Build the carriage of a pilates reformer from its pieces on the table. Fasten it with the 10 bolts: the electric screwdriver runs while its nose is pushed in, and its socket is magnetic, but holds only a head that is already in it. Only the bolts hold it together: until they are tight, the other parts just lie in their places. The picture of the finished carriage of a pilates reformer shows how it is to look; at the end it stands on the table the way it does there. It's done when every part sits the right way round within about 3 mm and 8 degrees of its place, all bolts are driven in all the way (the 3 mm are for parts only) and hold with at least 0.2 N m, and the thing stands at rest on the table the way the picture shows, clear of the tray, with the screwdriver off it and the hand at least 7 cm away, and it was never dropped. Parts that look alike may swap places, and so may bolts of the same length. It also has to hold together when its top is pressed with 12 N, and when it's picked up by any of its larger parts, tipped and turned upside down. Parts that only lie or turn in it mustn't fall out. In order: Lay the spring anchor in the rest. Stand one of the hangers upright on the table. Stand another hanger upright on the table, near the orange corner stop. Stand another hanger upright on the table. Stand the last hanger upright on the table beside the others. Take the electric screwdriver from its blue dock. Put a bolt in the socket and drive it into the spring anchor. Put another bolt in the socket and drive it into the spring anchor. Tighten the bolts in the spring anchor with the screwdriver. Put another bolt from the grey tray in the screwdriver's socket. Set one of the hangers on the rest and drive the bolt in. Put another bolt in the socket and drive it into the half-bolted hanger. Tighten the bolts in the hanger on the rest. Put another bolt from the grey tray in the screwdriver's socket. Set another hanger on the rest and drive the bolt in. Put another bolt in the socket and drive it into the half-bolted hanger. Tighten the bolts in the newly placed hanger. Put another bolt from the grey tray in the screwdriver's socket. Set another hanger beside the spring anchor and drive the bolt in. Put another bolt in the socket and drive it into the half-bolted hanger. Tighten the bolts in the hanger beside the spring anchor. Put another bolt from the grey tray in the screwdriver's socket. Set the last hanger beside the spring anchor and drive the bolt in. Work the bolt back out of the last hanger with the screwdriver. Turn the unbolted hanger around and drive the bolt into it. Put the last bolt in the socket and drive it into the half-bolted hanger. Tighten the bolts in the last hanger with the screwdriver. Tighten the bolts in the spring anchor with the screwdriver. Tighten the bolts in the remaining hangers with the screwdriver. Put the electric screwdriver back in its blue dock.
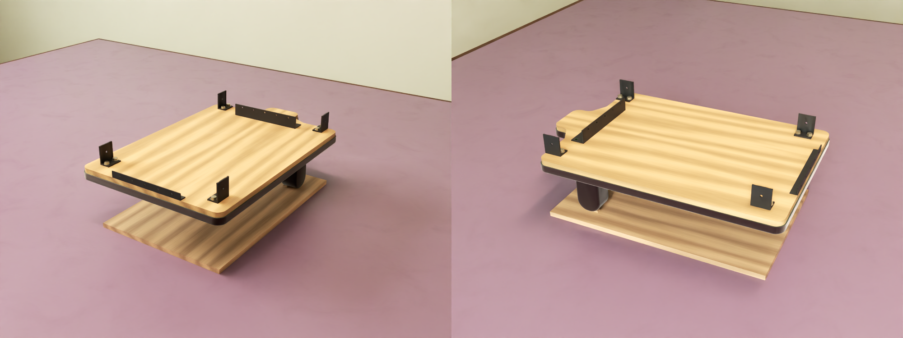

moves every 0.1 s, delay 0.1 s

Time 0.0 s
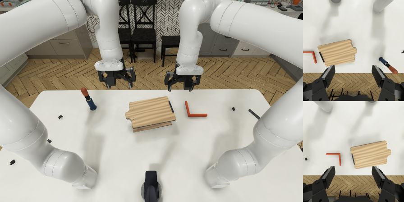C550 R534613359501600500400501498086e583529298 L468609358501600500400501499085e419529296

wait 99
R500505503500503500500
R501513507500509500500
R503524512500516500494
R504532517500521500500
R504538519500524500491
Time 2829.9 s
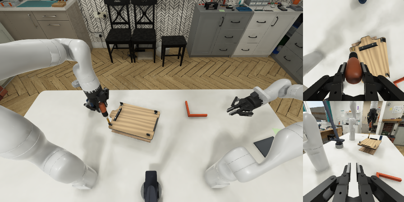C550 R610653358409524468466499594013e674591318 L438642355502600499556499583034e418528287

hold
hold
hold
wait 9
L500500500
L500504500
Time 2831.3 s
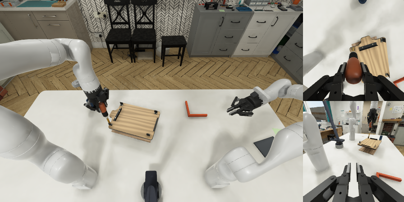C550 R610653358409524468466499594013e674591318 L438642355502600499556499583034e418528287

L500509500
L500506499
L500498499
L500497499
hold
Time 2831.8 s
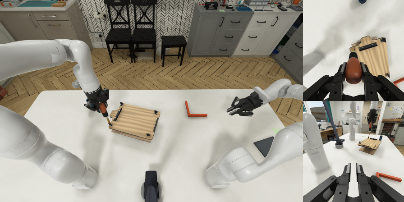C550 R610653358409524468466499594013e674591318 L438643355502600499556499583034e418528287

L500499500
hold
hold
hold
hold
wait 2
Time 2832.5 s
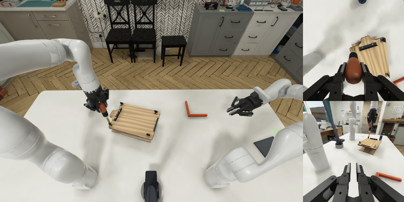C550 R610653358409524468466499594013e674591318 L438642355503600500556499583034e418528287

hold
hold
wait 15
L500502500
L500507500
L500508500
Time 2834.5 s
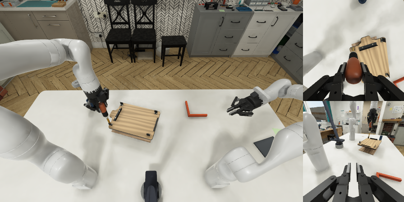C550 R610653358409524468466499594013e674591318 L438642355503600500557499582034e418528287

L500501500
L500496499
L499497499
L500497500
L500498501
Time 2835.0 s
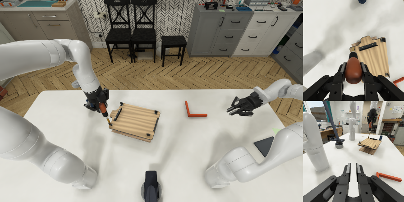C550 R610653358409524468466499594013e674591318 L438642354503600500557498582034e418528286

hold
hold
hold
hold
hold
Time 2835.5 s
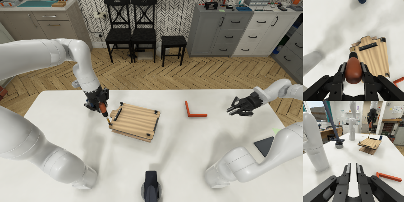C550 R610653358409524468466499594013e674591318 L438642355503600500556499583034e418528287

hold
hold
hold
hold
hold
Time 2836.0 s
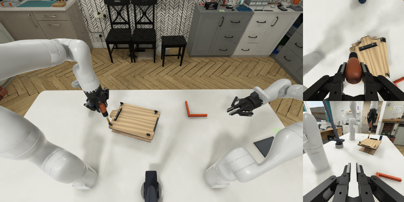C550 R610653358409524468466499594013e674591318 L438642355503600500556499583034e418528287

hold
hold
hold
hold
hold
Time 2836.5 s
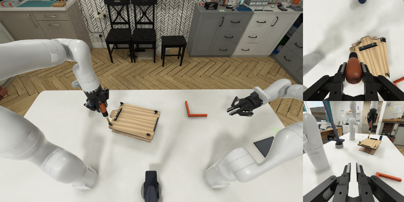C550 R610653358409524468466499594013e674591318 L438642355503600500556499583034e418528287

hold
hold
hold
hold
hold
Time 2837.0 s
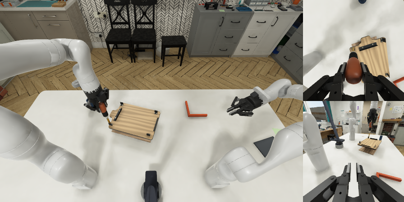C550 R610653358409524468466499594013e674591318 L438642355503600500556499583034e418528287

hold
hold
L500501500
L500506501
L500507501
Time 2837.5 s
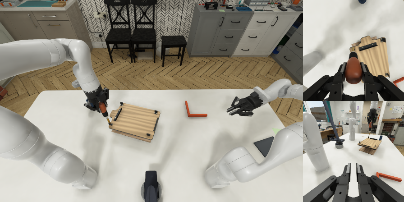C550 R610653358409524468466499594013e674591318 L438642355503600500556499583034e418528287

L500502500
L499497500
L500497500
L500498500
hold
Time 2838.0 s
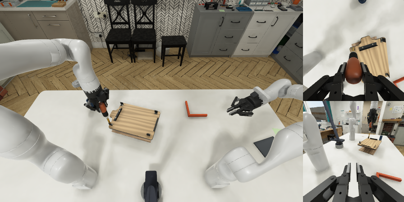C550 R610653358409524468466499594013e674591318 L438642355503600499556499583034e418528287

L500498500
hold
hold
hold
hold
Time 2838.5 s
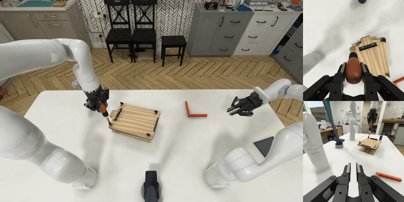C550 R610653358409524468466499594013e674591318 L438642355503600499556499583034e418528287

hold
hold
hold
hold
hold
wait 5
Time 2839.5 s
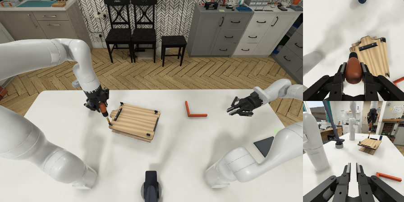C550 R610653358409524468466499594013e674591318 L438642355503600499556499583034e418528287

hold
hold
hold
hold
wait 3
L500501501
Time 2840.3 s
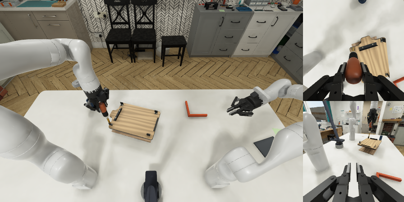C550 R610653358409524468466499594013e674591318 L438642355503600499556499583034e418528287

L501507501
hold
L500500499
L500496499
L500498499
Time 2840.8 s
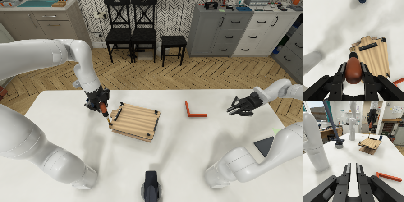C550 R610653358409524468466499594013e674591318 L438642355502600499556499583034e418528288

L500498500
hold
hold
hold
hold
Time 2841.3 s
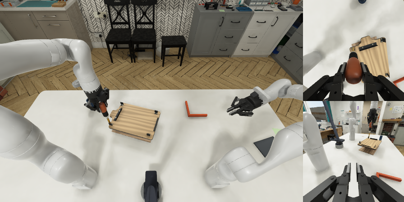C550 R610653358409524468466499594013e674591318 L438642355502600499556499583034e418528287

hold
hold
hold
hold
hold
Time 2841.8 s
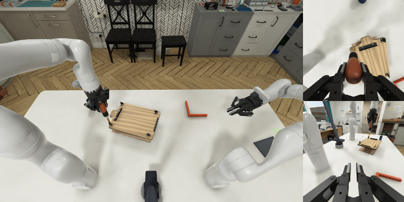C550 R610653358409524468466499594013e674591318 L438642355503600499556499583034e418528287

hold
hold
hold
hold
hold
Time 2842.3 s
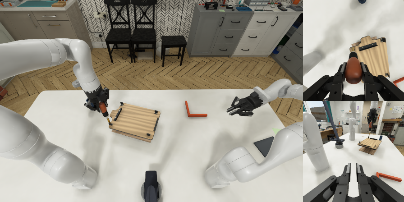C550 R610653358409524468466499594013e674591318 L438642355503600499556499583034e418528287

hold
hold
hold
hold
hold
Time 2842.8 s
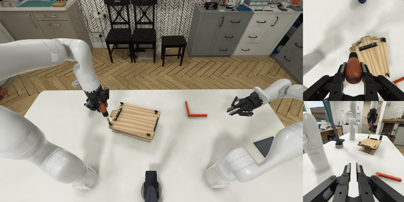C550 R610653358409524468466499594013e674591318 L438642355503600499556499583034e418528287

hold
hold
hold
hold
hold
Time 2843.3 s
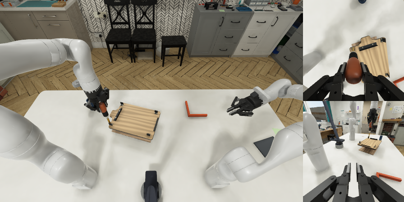C550 R610653358409524468466499594013e674591318 L438642355503600499556499583034e418528287

L501503501
L501508501
L501506501
L500499500
L499496499
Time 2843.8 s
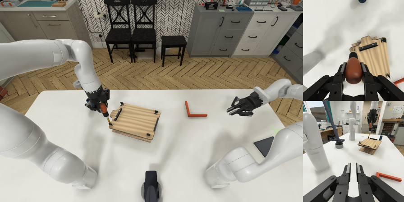C550 R610653358409524468466499594013e674591318 L439643355502600499556500583034e419528288

L499498499
hold
hold
hold
hold
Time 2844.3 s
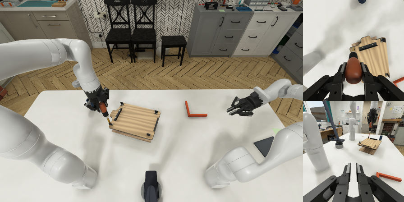C550 R610653358409524468466499594013e674591318 L438642355503600499556499583034e418528287

hold
hold
hold
hold
hold
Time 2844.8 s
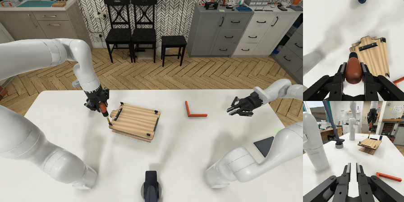C550 R610653358409524468466499594013e674591318 L438642355503600499556499583034e418528287

L500499500
hold
hold
hold
hold
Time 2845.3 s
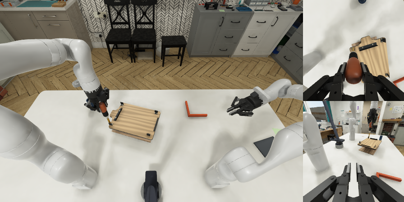C550 R610653358409524468466499594013e674591318 L438642355502600499556499583034e418528287

hold
hold
hold
hold
hold
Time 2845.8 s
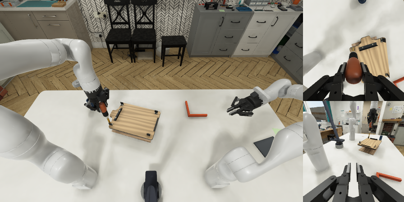C550 R610653358409524468466499594013e674591318 L438642355502600499556499583034e418528287

hold
hold
hold
hold
hold
